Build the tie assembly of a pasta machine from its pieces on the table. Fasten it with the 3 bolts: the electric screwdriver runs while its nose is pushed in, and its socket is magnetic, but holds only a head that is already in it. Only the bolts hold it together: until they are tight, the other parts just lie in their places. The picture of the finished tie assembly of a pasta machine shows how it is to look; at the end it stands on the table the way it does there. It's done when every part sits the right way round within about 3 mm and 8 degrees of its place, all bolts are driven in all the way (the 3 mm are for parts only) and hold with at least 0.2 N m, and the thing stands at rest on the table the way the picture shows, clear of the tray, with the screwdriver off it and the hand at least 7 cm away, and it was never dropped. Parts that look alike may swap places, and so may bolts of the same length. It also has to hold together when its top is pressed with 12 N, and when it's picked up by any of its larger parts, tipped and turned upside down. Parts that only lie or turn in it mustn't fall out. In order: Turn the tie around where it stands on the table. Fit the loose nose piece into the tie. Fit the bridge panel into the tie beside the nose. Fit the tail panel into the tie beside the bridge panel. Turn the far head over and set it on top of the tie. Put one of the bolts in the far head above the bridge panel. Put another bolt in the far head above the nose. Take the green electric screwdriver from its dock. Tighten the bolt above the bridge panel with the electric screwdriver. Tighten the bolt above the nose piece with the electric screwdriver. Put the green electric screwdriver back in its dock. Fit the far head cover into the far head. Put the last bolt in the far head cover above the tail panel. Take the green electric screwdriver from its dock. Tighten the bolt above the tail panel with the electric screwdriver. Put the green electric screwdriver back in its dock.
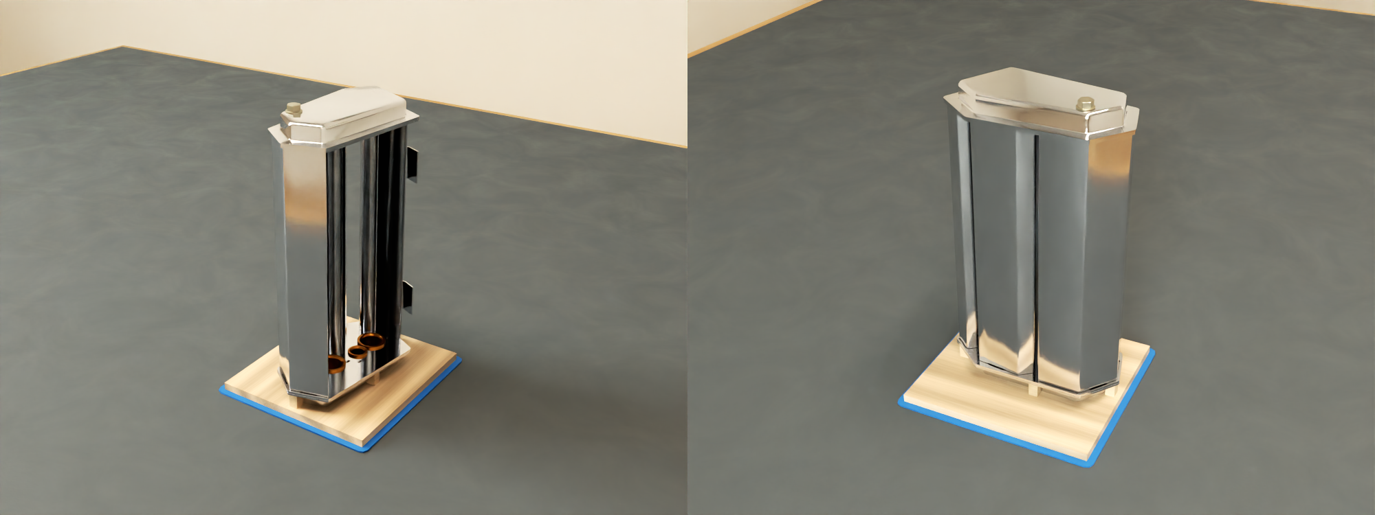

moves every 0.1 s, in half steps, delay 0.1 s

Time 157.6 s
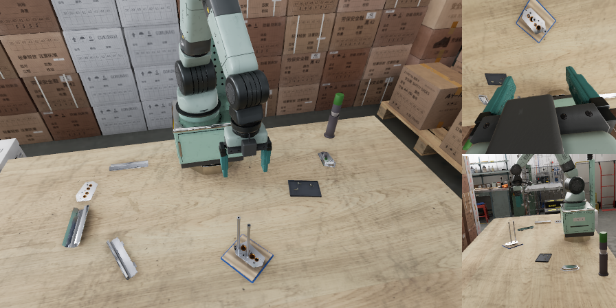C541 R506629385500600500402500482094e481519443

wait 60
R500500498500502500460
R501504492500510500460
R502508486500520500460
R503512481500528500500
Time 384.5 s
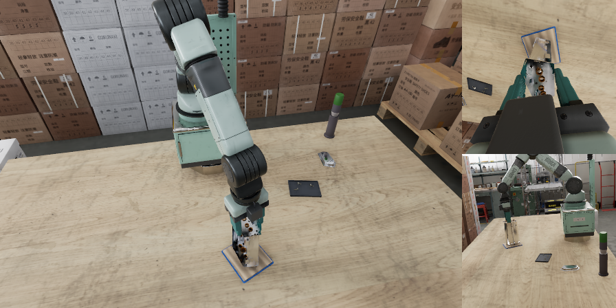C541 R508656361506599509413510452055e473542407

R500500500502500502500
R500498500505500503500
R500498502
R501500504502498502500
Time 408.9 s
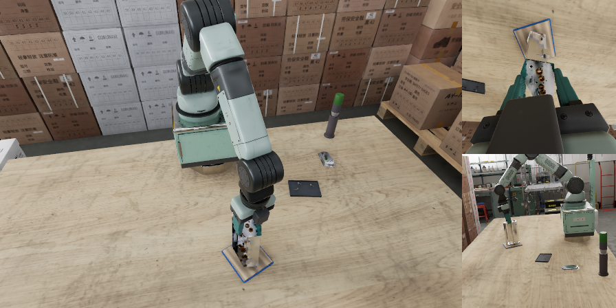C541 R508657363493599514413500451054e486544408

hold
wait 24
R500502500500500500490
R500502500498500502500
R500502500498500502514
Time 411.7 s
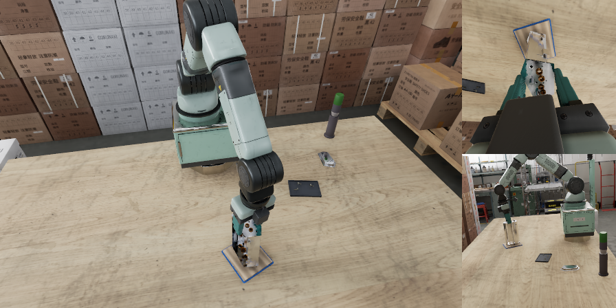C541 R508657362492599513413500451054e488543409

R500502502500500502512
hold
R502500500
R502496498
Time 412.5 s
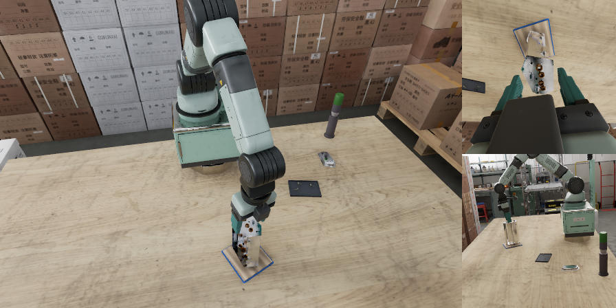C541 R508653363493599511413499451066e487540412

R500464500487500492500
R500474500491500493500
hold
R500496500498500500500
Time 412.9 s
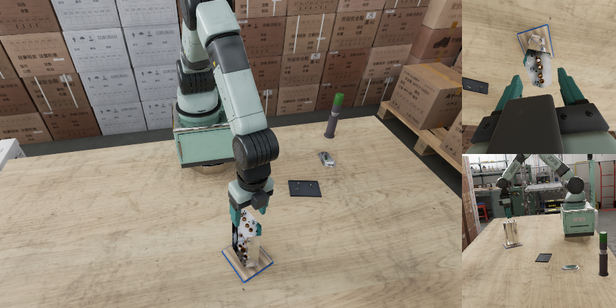C541 R508647363497600504413499451066e484535417

R500500500
hold
hold
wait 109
R500500500500500500460
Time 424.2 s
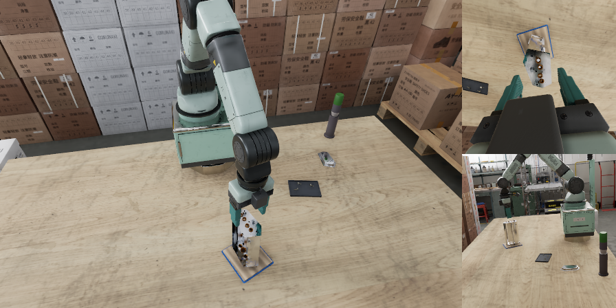C541 R508647363497600503413499451066e485535417

R508500509500506500460
R518500521500516500460
R530498535500526500466
R538498544500532500500
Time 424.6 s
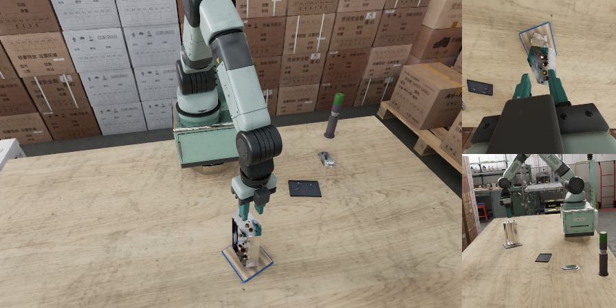C541 R512647367497600504408499461019e487534419

R540498548500536498500
R541498550498538498500
R541498552498538500500
R539500552500536500500
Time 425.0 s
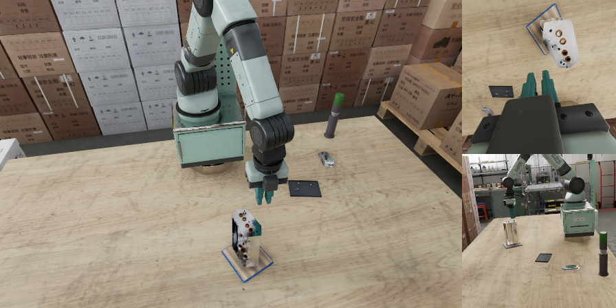C541 R519647376498600503401499485014e491531424

R537500553500536500500
R535500553500538500500
R535500553500538500500
R538498557500538500500
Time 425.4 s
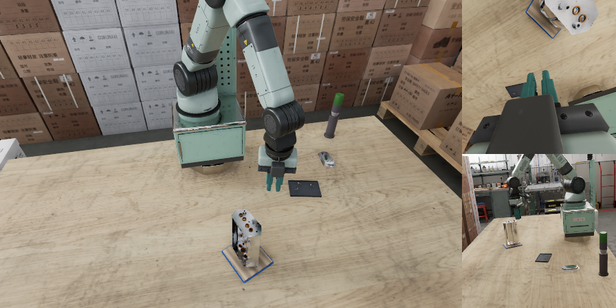C541 R528647389499600503401499517014e498528433

R538498558500536500500
R538498557500536500500
R538500555500538498500
R535502553498538500500
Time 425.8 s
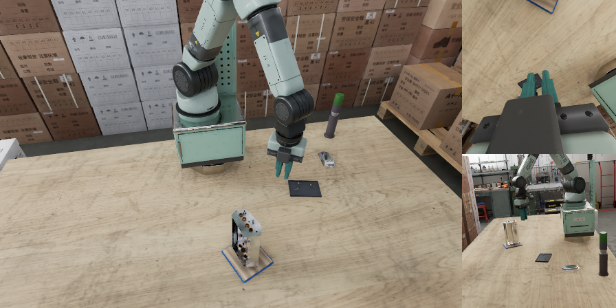C541 R537647402500600502410499544014e502526441

R535506551498538500500
R533510549500538500500
R528520544500538500500
R525532538500538500500
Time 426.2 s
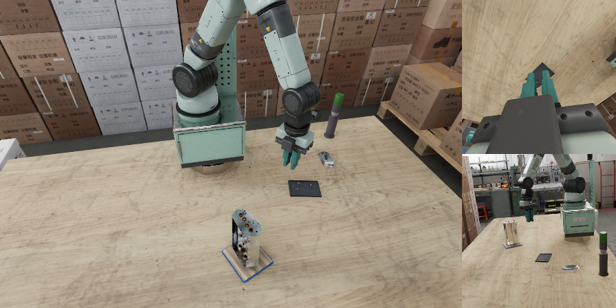C541 R543648411501600502424499565014e506526446

R520544533500536500500
R517554528500536500500
R514560526500536500500
R513560526498538500500
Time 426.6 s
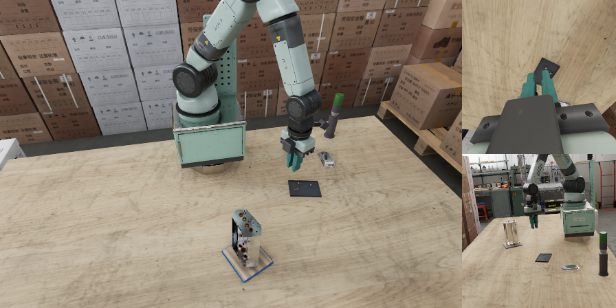C541 R547659418501600501445499583014e514530448

R513558528498538500500
R513558528500538500500
R514560526500536500500
R514560524500536500500
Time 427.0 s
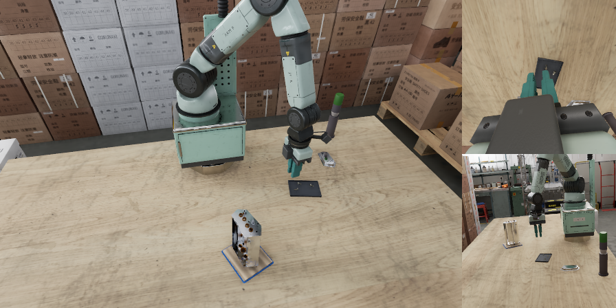C541 R550674425500600500474500597014e528540448

R512556524500536500500
R512550524500534500500
R512542520500526500500
R508532513500520500500
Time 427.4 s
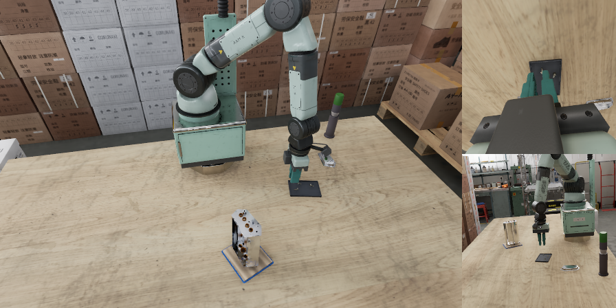C541 R553685430500600500499500600014e536549449

R503516506500512500500
R501506504
hold
hold
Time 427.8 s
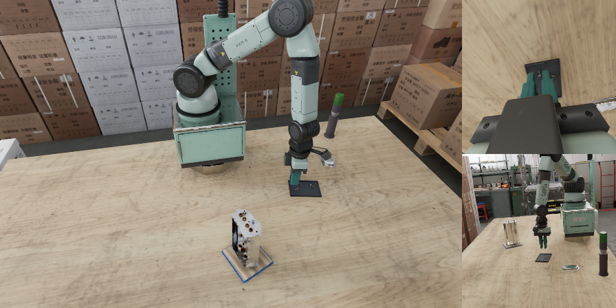C541 R553687431500600500504500600014e537550449

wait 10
R506506499
R522518498500496500500
R534530498500492500500
R535534500
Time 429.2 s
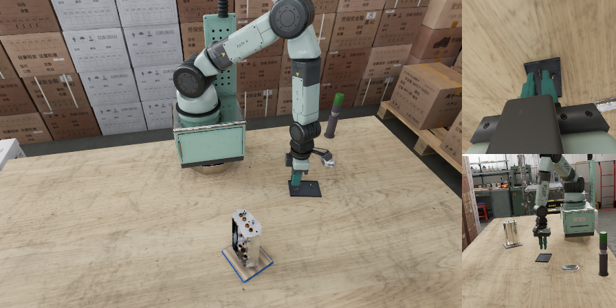C541 R557690431500600500502500600014e540554449

R526532500500496500500
R514530500
R504522499
hold
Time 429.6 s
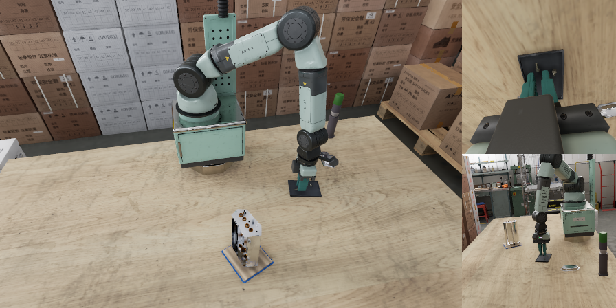C541 R561696431499600500499500600014e544560448

R502502500
hold
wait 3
R498500500
R496500501
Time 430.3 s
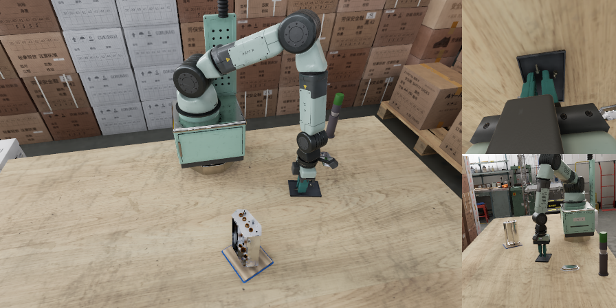C541 R561697431500600500499500600014e544561448

hold
hold
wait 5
R500502500
hold
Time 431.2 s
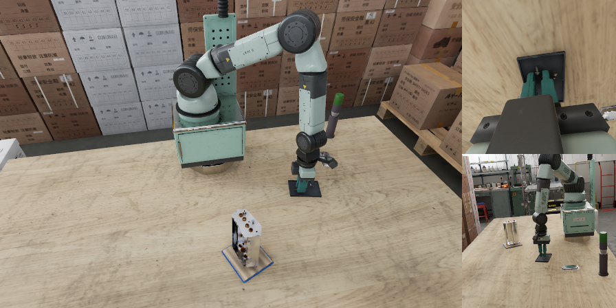C541 R561697431500600500499500600014e544561448

R500502500
R500502498
R500504498
hold
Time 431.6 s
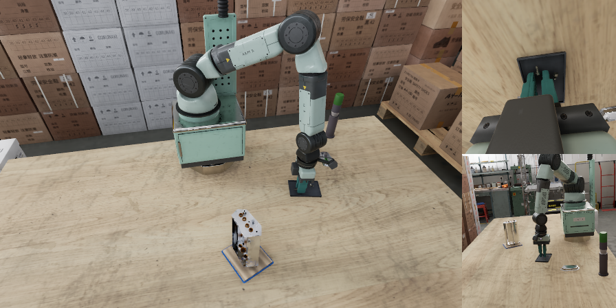C541 R561698430500600500499500600014e544561447

R498502500
R498502500
hold
R500502500
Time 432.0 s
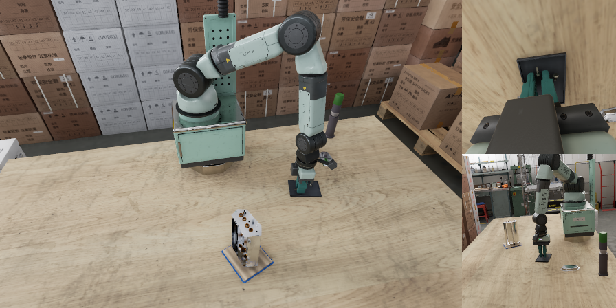C541 R561698430500600500499500600014e544561447

hold
R500500500
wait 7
R502500500
hold
R502500500
hold
hold
hold
hold
R500500500500500500486
hold
hold
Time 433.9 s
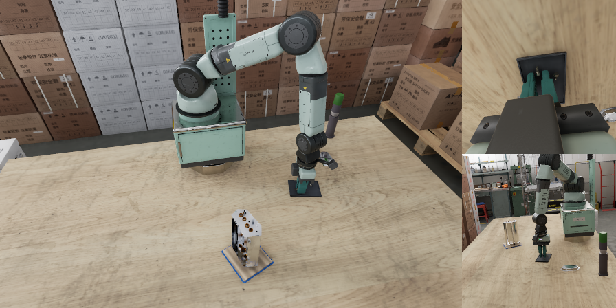C541 R561698430500600500499500600014e544562447

hold
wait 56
R500498500
R500490500
R500480502
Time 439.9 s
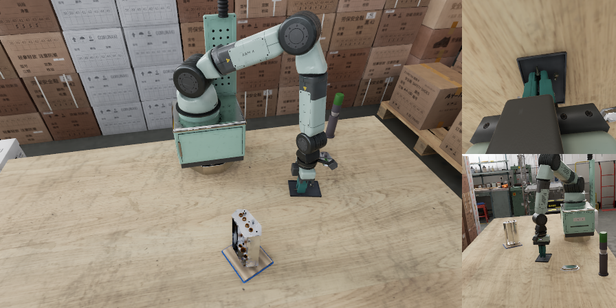C541 R561698430500600500499500600008e544561448

R500466502
R498452498502500500500
R487436486506502499500
R477428473513502496500
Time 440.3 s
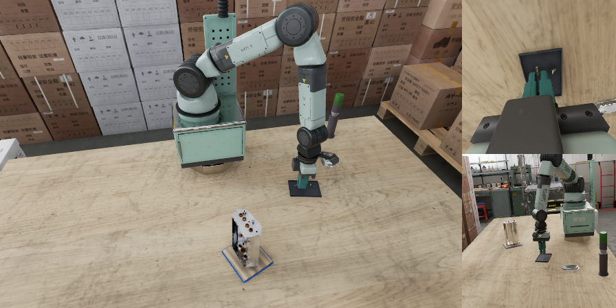C541 R561689430500600501499499600008e539552450

R463434462523504490500
R456442457530504487500
R456450457532504483500
R457456459529506479500
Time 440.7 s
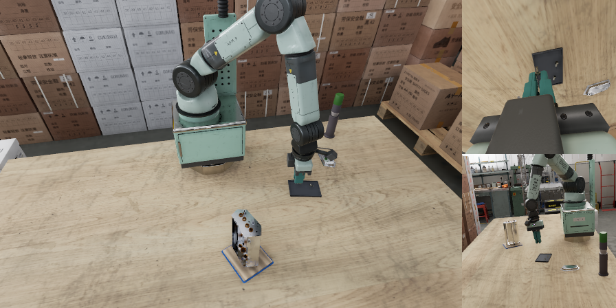C541 R553675422508598518501482598008e521543432

R459458462526506473500
R466460467521504470500
R468460467517504467500
R472462468513506467500
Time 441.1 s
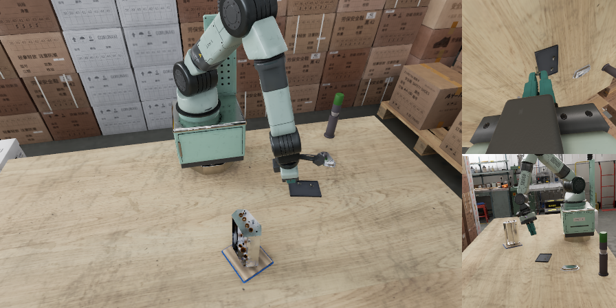C541 R545666414528589535499464593008e500540417

R474464466510508466500
R475464462506508464500
R475466460502508463500
R475470462498510466500
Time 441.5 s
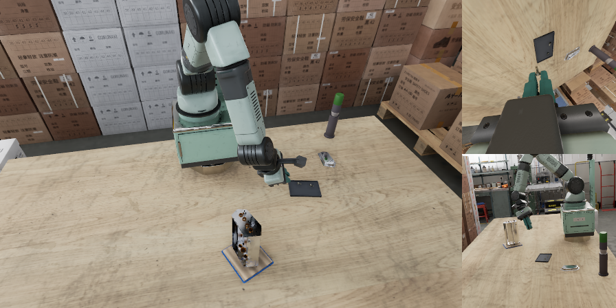C541 R539658406552577537494460591008e481540410

R473470458496512466500
R470470456492512467500
R466470455488514467500
R464472457487514470500
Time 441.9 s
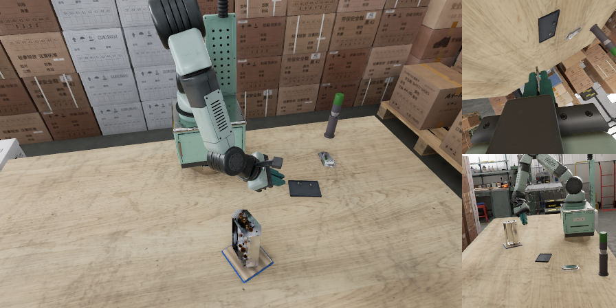C541 R533651397573562529492465594008e464542407

R460472456487514470500
R460476456485516472500
R458478454481518473500
R456480455480518475500
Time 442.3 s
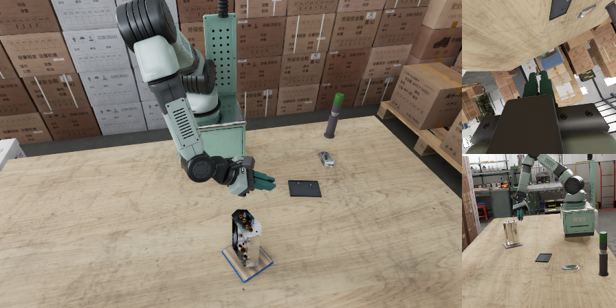C541 R524646387587547513497478597008e449545407

R452484457480520477500
R449488462481522481500
R447492464481522483500
R454498467481520485500
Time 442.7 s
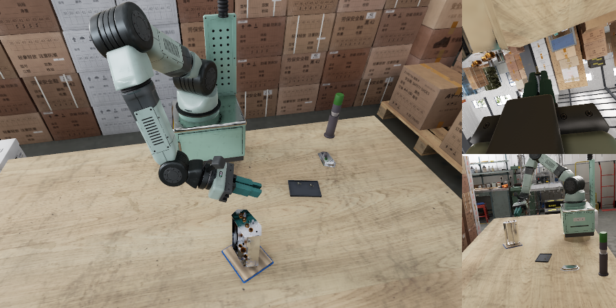C541 R513642378594533493510492599008e436549408

R475510474486514488500
R499518480491508493500
R516522487495504497500
R521520492e497526484
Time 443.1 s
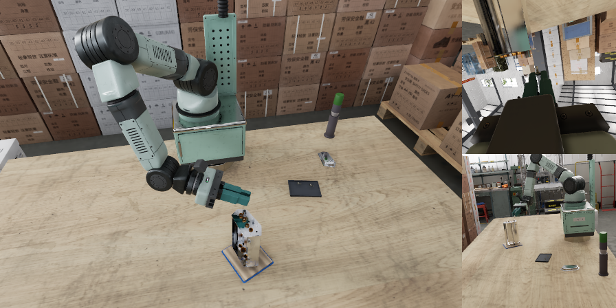C541 R510645373595524482519500598008e431556405

hold
R502504500
hold
hold
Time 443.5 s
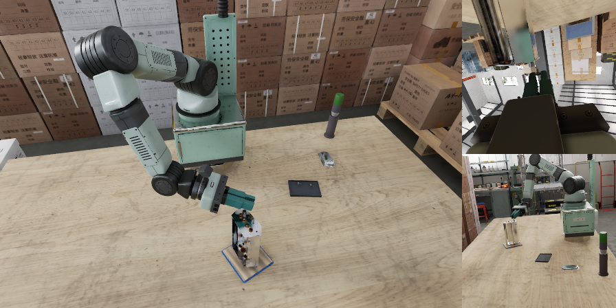C541 R512647372595524481519501598008e430558404

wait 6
R498498490
R496498474
R493500469
R492500467
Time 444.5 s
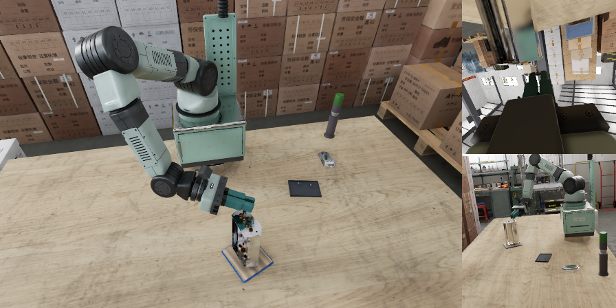C541 R511647369595524482519501598008e431559404

R496504476
R498508490
R499512496500502500500
R500512498
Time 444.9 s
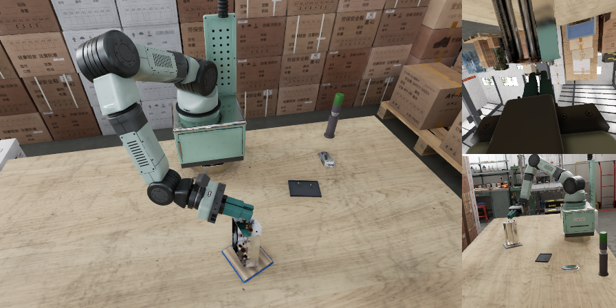C541 R510648365595524481519501598008e431561402

R502510500
hold
hold
hold
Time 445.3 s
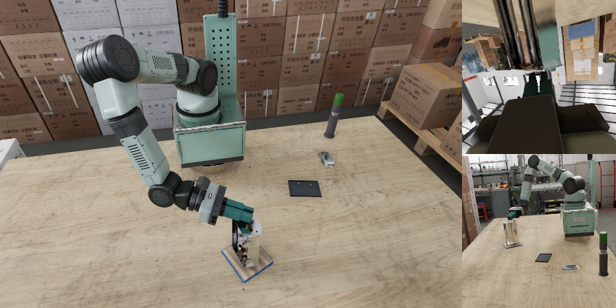C541 R511649365595524481520500598008e431562402

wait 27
R498502498
R498504498
R500504500
R502504500
R502504500
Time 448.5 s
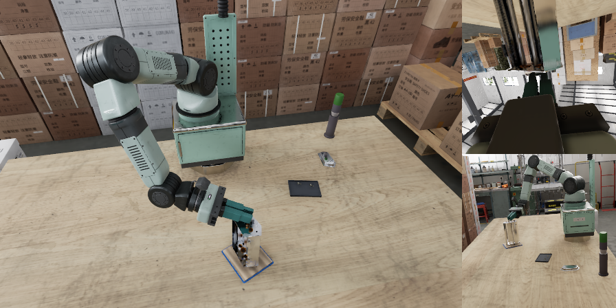C541 R510650364595524481520500598008e431562401

hold
R500504500
hold
R500502500
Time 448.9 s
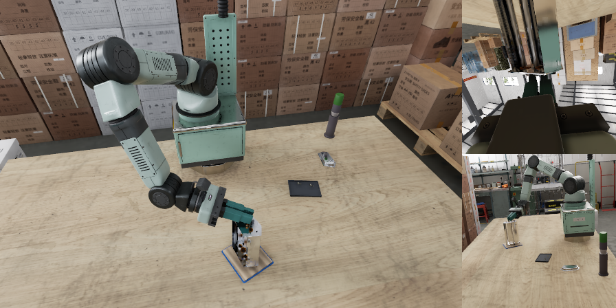C541 R511651364595524481520500598008e431563401

R500502500
hold
R500504502
hold
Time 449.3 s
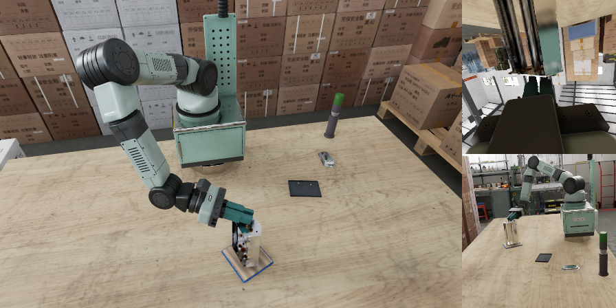C541 R511651364595524481520501598008e431564401

R500502500
R500502500
R500504500
hold
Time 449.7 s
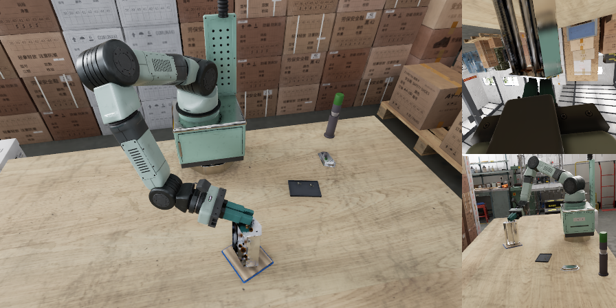C541 R511652365595524481520500598008e430564401

R500500500
R502500500
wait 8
R502502500
hold
R504502499
hold
R504502501
R502500502
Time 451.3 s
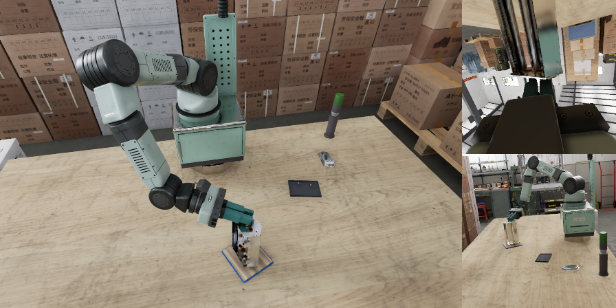C541 R511652365595524481520501598008e431564401

hold
R500502502
hold
R500502500
hold
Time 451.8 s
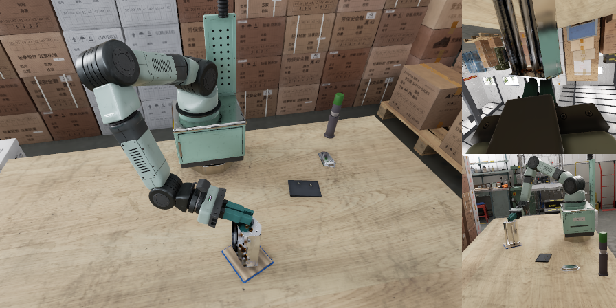C541 R511652365595524481520501598008e430564401

R502502498
hold
R500500500
hold
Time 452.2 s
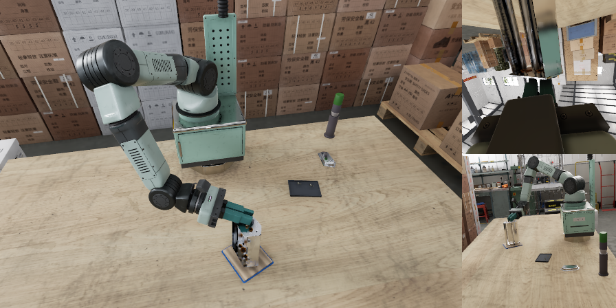C541 R511652365595524481520500598008e431564401

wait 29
R500500500500500500509
hold
hold
hold
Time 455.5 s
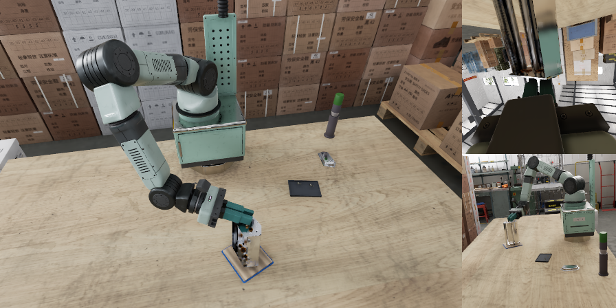C541 R511652365595524481520500598009e430564401

R500500500500500500515
R500500500500500500503
hold
hold
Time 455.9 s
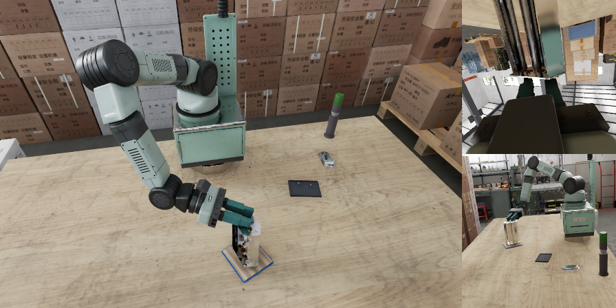C541 R511652365595524481520501598023e430564401

hold
hold
hold
hold
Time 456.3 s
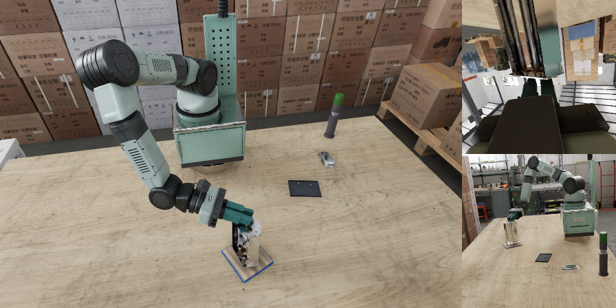C541 R511652365595524481520500598012e430564401

hold
hold
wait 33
R500498500
R498490500
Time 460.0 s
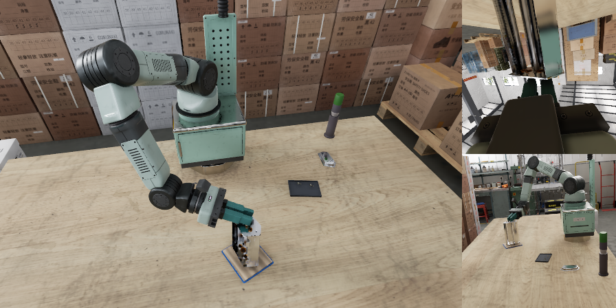C541 R511652365595524481520500598012e430564401

R494480501
R488472502
R484464503498498500505
R489462508495494505500
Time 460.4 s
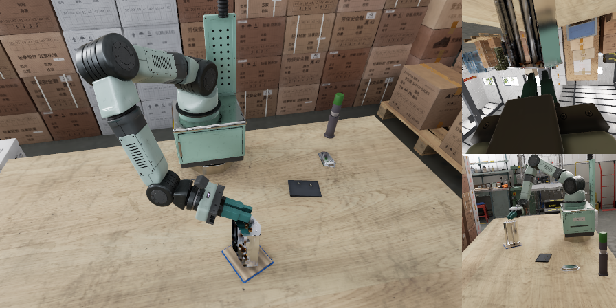C541 R509647365595524481520501598012e430558404

R498466512491488510500
R515478516488480512497
R529488517482476515500
R538492518481474517500
